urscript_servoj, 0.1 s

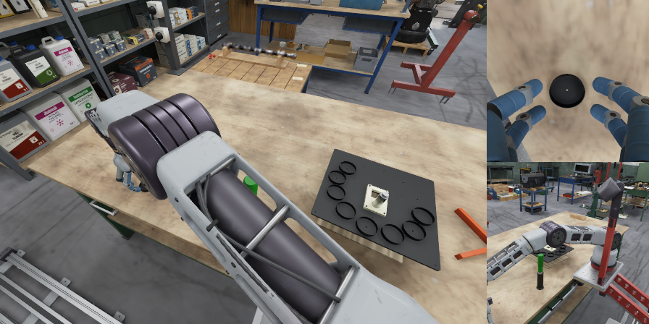R joints -70 70 47 0 62 81, 550 716 40, 0 0 -100, 98 -20 0, 58, tips 18 -37 146, 18 37 147, -18 36 146, -18 -36 146. Torso joints 405. Base. Head 23 48. Camera 286 221 614, 61 27 -74, 40 -92 0
servoj([-1.2141, 1.2275, 0.8261, -0.0032, 1.0903, 1.4132])
rq_move(138)
set_thumb([0.018, -0.037, 0.146])
set_index([0.018, 0.037, 0.147])
set_middle([-0.018, 0.036, 0.146])
set_ring([-0.018, -0.036, 0.146])
set_torso([0.405])
set_base([0.000, 0.000, 0.0000])
set_head([0.4087, 0.8376])

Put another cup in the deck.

servoj([-1.2146, 1.2265, 0.8340, -0.0032, 1.0833, 1.4136])
set_thumb([0.018, -0.036, 0.146])
